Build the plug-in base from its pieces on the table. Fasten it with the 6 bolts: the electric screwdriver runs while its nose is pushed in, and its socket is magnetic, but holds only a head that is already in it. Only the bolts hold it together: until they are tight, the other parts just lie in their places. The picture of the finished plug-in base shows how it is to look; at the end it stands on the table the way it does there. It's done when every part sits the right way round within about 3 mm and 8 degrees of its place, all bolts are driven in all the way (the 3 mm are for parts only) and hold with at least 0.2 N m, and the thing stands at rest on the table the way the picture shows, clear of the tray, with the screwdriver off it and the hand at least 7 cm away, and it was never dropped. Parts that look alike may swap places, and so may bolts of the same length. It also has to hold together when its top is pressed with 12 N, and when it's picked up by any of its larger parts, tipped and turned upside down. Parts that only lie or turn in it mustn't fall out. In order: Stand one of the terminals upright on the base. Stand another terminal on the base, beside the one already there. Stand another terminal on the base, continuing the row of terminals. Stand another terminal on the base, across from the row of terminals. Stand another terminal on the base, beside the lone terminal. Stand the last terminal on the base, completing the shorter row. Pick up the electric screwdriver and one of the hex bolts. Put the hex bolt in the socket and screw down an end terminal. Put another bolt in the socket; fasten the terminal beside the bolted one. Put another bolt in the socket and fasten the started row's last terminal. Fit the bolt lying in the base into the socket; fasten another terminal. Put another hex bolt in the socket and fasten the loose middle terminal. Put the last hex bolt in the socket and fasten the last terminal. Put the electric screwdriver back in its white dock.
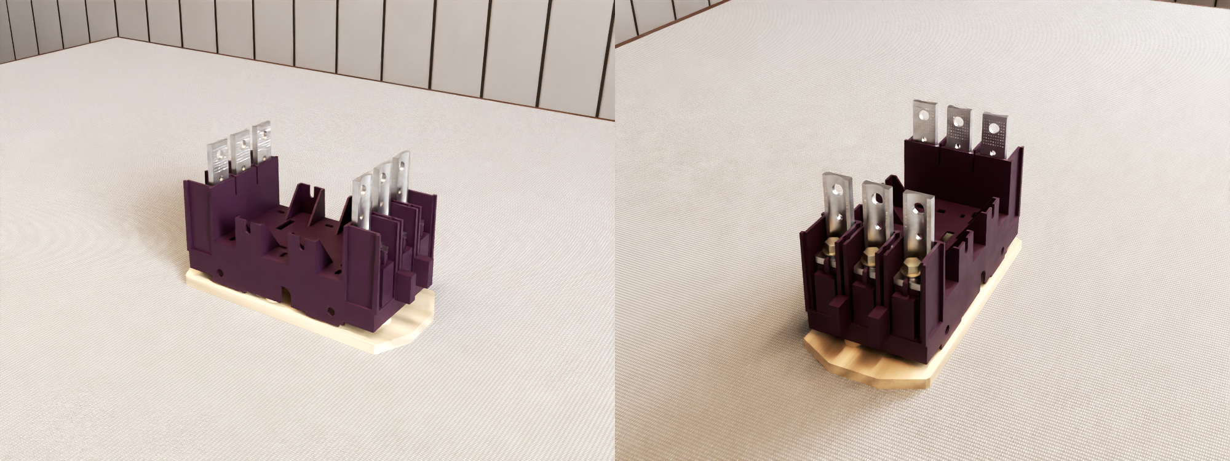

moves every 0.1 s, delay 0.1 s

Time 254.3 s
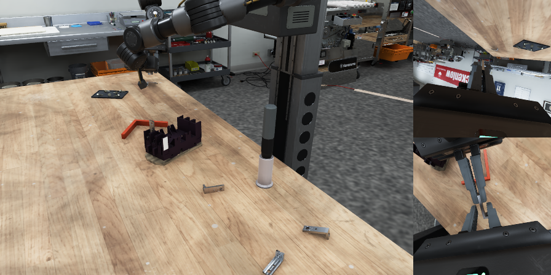C526 R443588583494588453401498511022e430509672 L442586579510547588401499512004e498525503

R501485509
R501486513501501499500 L500499499499499500500
R500488517502502499500 L501499497
R498494522503503498500 L502498491497499498500
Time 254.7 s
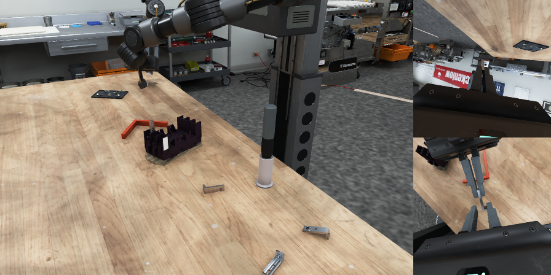C526 R443582589494589455401499512022e431505677 L442585579509548587401499511004e498525502

R495501526503505497500 L504497484494498496500
R493510534504508495500e507499525 L505495475490496494500
R492516541506510495505 L507493468487494492500e506476480
R490517544507510495500 L508491460485493491500
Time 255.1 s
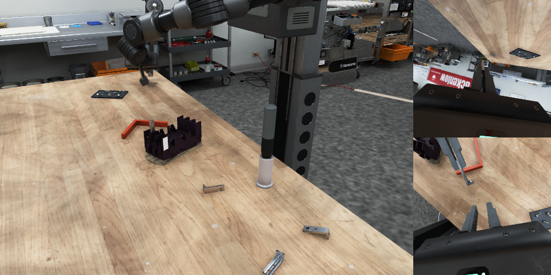C526 R440586602494592461403504523022e434504688 L444584569508558581400508504004e500518496

R490518546507511494503 L510489453483491491500
R490520548507512494500 L512491450482490490500
R489518547507511495500 L510489450482490491500
R488518546507511496500 L510491450482489492500
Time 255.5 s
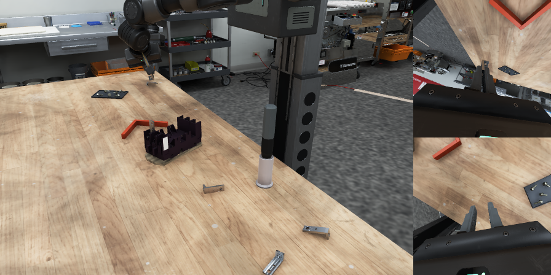C526 R436593622496596471408509539025e439507700 L449579549507576565403520486004e505505487

R489519546507512496503 L510494450482488492500
R490519548507512497500 L510499448481487493500
R490518547507512497505 L509502449482487494500e508479492
R490518547507512497500 L510507448482486495500
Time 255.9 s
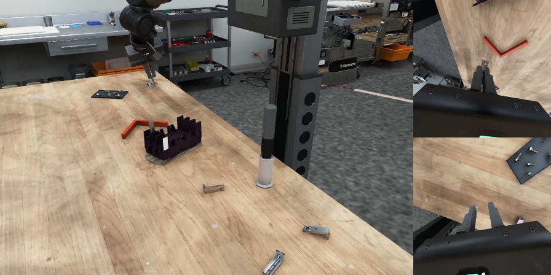C526 R431601643498598481417509555030e445509711 L453578527505590544410523462004e509495482

R490517546507512497500 L510511449482486496500
R490518546508512497500 L510513449482485497500
R490517544508511498503 L510512450482485497500
R491518541507511499500 L510512453483486498500e506495495
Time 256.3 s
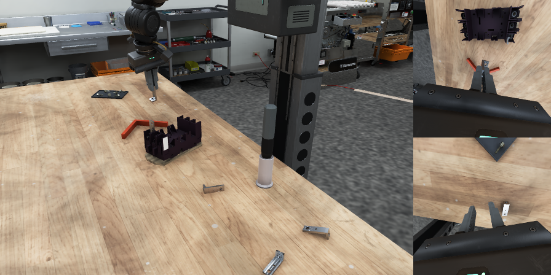C526 R427609662500600492428505570033e449511716 L457583505502598520422514439004e513493478

R491519537506510499500e505503506 L508510459485488500500
R493519531505508499500 L506509467488490500500
R494517522504506500500 L505510475492493500500
R496515514503504500500 L504514484495495500500
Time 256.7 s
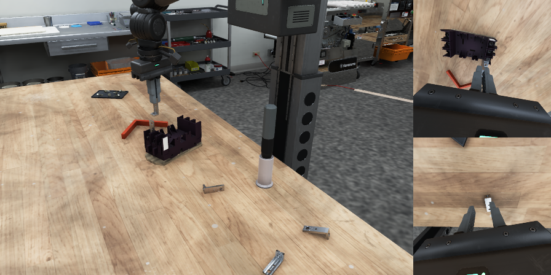C526 R424617675501600499438501578033e451513718 L460588491501600503432503427004e514492477

R498511506501502500504 L502516491
R500507502 L501517497
L501517500499500501500
R500500500500500501497 L500513501
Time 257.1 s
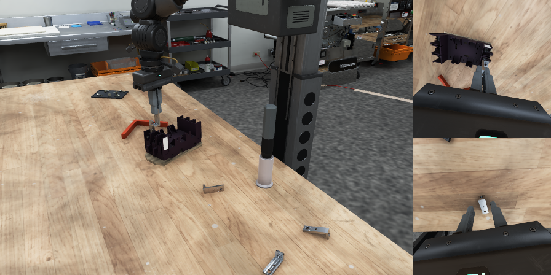C526 R423620677501600500439501579037e451514718 L461595488501600500434500425004e514497476

L500510500500500500500
R500500499500500500500 L500506500
R500500500
hold
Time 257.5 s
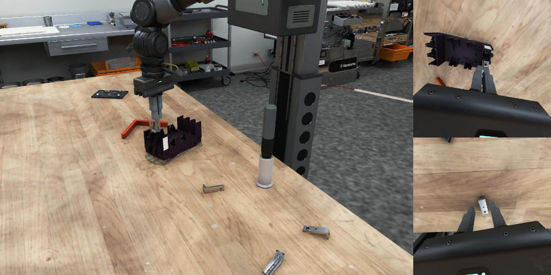C526 R423620677500600500439500579034e451514718 L461598488501600500434501425004e513499476

hold
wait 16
L500500500
L500501500
L499503500
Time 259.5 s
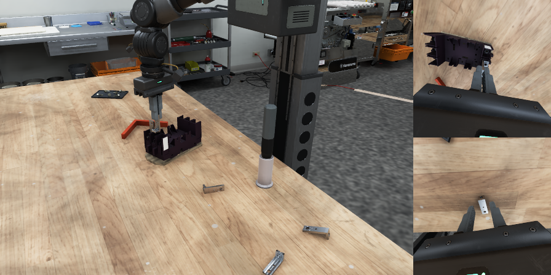C526 R423620677500600500439500579034e451514718 L461598488501600500434501425004e513499476

L499505500
L500506500
L501505501
L501505501
